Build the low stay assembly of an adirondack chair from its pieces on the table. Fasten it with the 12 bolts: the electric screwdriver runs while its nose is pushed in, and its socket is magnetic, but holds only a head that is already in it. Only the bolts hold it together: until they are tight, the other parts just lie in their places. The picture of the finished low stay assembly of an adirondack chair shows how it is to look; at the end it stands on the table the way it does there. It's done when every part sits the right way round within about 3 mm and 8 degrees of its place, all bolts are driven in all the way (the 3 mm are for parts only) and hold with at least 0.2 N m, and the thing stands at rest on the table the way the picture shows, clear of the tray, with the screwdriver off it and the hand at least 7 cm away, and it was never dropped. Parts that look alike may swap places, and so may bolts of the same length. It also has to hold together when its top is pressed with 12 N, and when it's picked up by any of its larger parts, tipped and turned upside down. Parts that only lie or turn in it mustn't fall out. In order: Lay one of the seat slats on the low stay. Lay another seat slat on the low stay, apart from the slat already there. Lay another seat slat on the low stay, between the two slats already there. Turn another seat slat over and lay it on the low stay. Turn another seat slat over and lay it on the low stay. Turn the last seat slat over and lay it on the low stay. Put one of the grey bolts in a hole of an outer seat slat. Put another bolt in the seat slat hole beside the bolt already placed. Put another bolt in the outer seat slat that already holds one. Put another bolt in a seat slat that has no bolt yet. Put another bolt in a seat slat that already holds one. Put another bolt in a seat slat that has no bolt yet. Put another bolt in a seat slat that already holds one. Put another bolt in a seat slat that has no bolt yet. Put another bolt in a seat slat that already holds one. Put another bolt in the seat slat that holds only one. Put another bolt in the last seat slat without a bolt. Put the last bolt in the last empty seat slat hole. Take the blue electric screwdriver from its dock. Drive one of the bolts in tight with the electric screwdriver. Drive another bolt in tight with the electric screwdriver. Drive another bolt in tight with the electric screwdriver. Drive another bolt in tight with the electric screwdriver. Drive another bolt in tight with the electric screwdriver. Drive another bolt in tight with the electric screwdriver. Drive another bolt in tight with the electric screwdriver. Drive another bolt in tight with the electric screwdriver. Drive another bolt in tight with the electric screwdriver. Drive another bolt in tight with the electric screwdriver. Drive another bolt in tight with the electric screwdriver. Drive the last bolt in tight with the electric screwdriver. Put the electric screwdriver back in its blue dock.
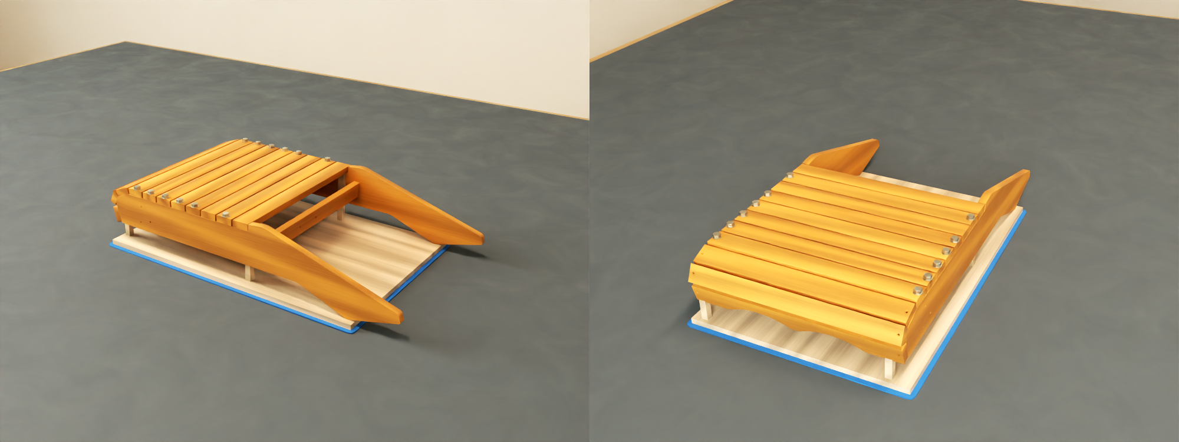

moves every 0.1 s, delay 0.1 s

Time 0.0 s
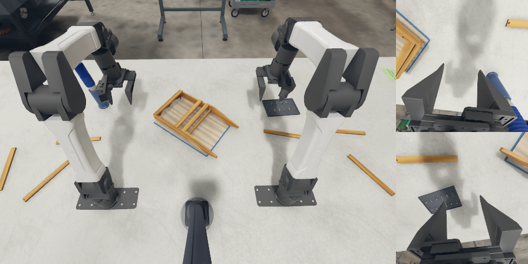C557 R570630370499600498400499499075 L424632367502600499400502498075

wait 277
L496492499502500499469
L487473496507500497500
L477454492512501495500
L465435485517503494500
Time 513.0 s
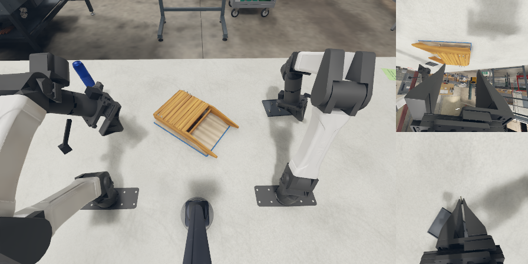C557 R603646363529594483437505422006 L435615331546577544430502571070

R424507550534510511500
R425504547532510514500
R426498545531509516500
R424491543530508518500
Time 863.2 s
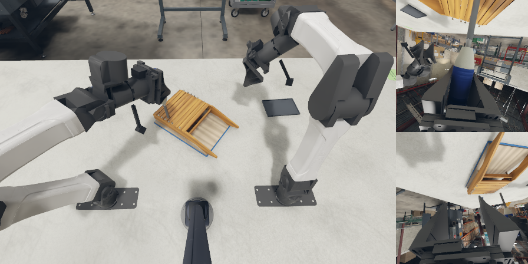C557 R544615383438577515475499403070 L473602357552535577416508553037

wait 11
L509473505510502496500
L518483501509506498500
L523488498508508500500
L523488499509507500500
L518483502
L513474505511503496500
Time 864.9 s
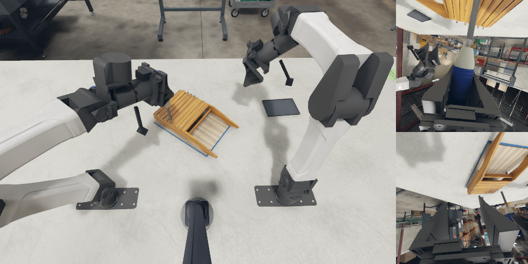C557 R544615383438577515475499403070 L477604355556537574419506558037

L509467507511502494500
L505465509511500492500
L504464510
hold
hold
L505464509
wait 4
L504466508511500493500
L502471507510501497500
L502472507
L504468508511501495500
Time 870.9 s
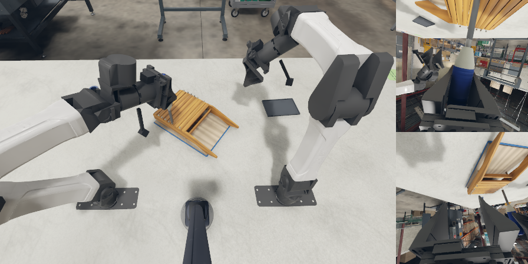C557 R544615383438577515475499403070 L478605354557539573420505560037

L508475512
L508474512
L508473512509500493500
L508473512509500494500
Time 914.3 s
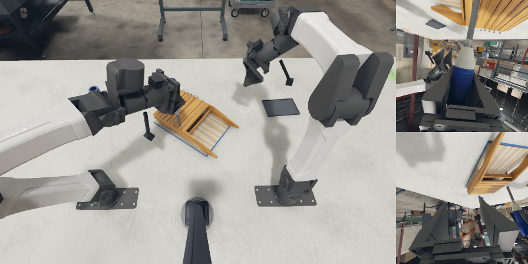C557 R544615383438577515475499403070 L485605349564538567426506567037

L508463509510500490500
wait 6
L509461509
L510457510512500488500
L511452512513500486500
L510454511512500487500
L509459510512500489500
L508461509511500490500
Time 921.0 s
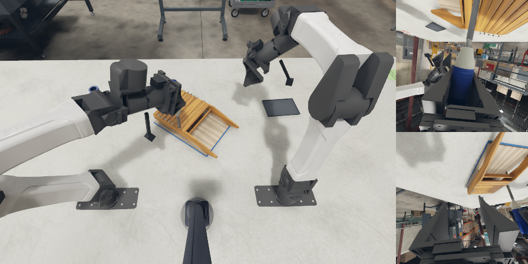C557 R544615383438577515475499403070 L485607350563540566426506567037

L482551483484500516500
L481554482483499517500
L481555481482500517500
L481554482
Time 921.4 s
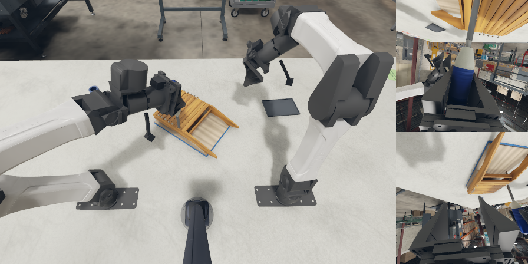C557 R544615383438577515475499403070 L485608349563542566426505567037

L481552482
L481551482483500516500
L481550482
L482549483484500515500
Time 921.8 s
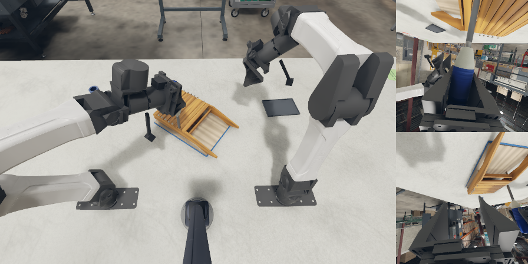C557 R544615383438577515475499403070 L485609349563542566426505567037

hold
hold
hold
hold
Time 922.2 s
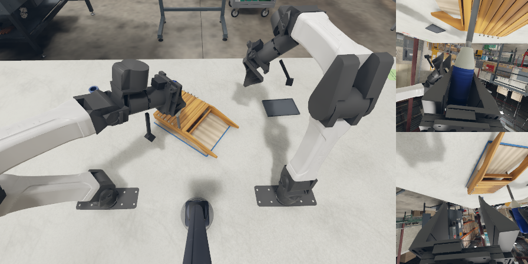C557 R544615383438577515475499403070 L485609349563542565426505567037

hold
hold
hold
hold
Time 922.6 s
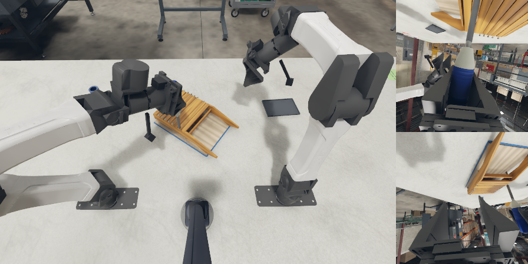C557 R544615383438577515475499403070 L485609350563542565426505567037

hold
hold
hold
L480550482
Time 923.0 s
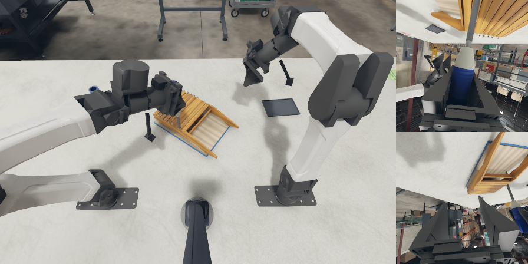C557 R544615383438577515475499403070 L485609350563543565426505567037

L479553481483500516500
hold
hold
hold
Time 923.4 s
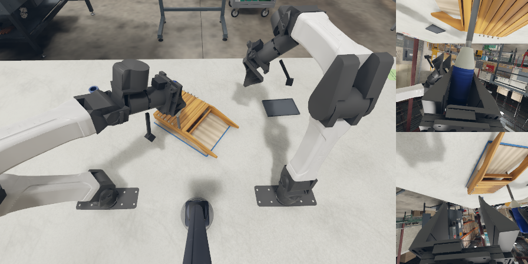C557 R544615383438577515475499403070 L485609350563543565426505567037

L479553480
hold
hold
hold
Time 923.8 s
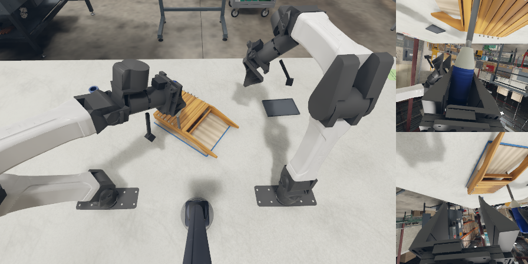C557 R544615383438577515475499403070 L485609350563543565426505567037

hold
hold
hold
hold
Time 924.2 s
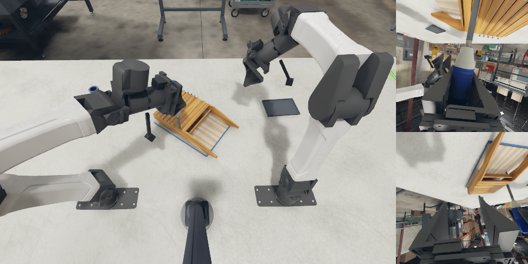C557 R544615383438577515475499403070 L485609350563543565426505567037

hold
L479554480482500517500
L479555480
L479556480
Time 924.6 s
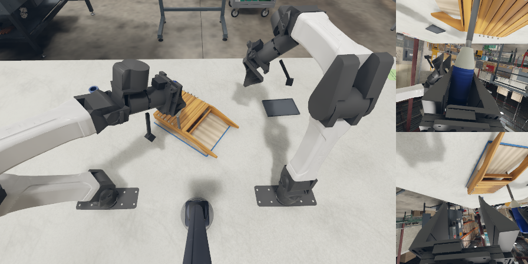C557 R544615383438577515475499403070 L485609350563543565426505567037

hold
hold
hold
L479555479
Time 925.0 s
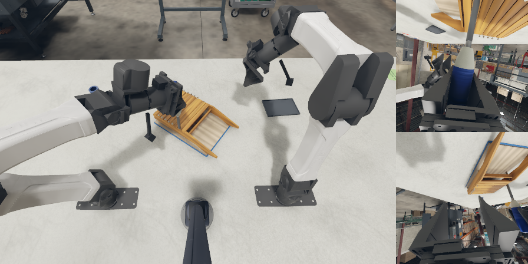C557 R544615383438577515475499403070 L485610350562543565426505567037

hold
L479555480
hold
hold
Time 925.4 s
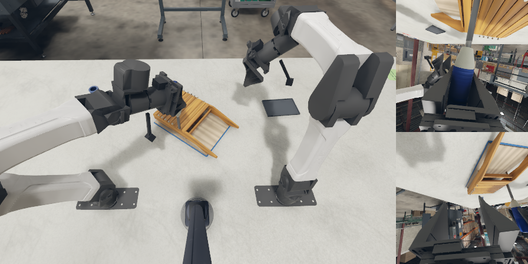C557 R544615383438577515475499403070 L485610350562543565426505567037

L479555480
hold
L480555480482500517500
hold
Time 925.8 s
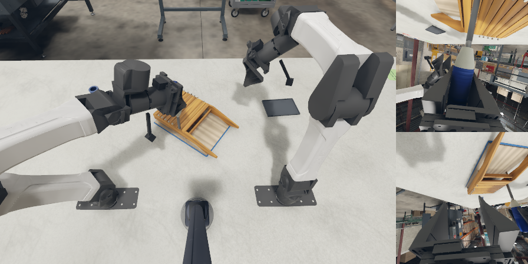C557 R544615383438577515475499403070 L485610350562543565426505567037

hold
L479554479
hold
hold
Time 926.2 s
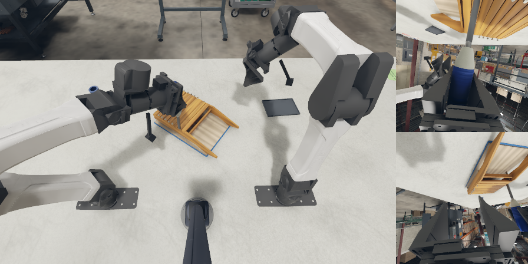C557 R544615383438577515475499403070 L485610350562544565426505567037

hold
hold
hold
hold
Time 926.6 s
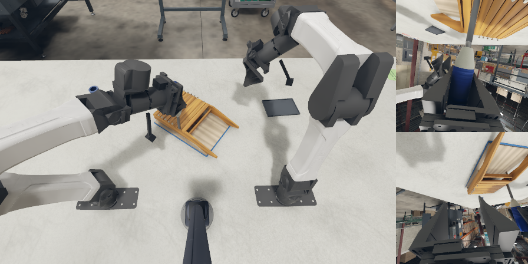C557 R544615383438577515475499403070 L485610350562544565426505567037

hold
hold
L480553480
L487532487489500510500
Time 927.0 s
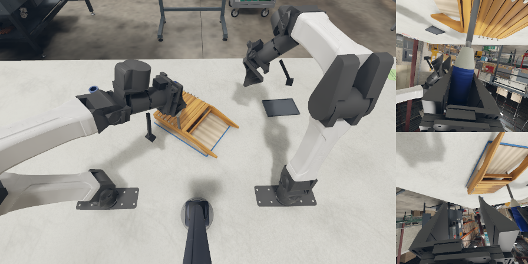C557 R544615383438577515475499403070 L485610350562544565426505567037

L496501498499500501500
L502481503505500495500
L505466505509500490500
L506464506510500490500
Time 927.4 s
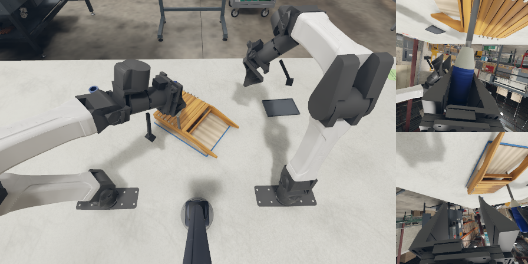C557 R544615383438577515475499403070 L485609350562543565426506567037

L507465507510500490500
L508451508514500487500
L510431510519500482500
L510422509522500480500
